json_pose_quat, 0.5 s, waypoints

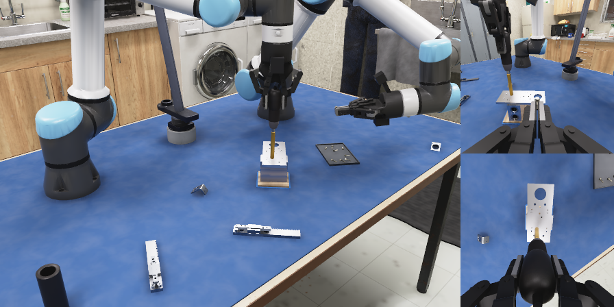R 430 2 248, 0 0 -100, 71 71 0, 35. L 507 207 188, -70 -70 -14, -71 71 0, 2. Camera 1120 -760 592, -68 59 -44, 66 75 -1
{"right": {"position": [0.430, 0.002, 0.248], "rotation": [0.000, -0.382, -0.924, 0.000], "gripper": 0.035}, "left": {"position": [0.507, 0.207, 0.188], "rotation": [0.604, 0.287, -0.699, 0.251], "gripper": 0.002}}

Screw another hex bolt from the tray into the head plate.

{"right": {"position": [0.430, 0.002, 0.245], "rotation": [0.000, -0.382, -0.924, -0.001], "gripper": 0.025}, "left": {"gripper": 0.000}}
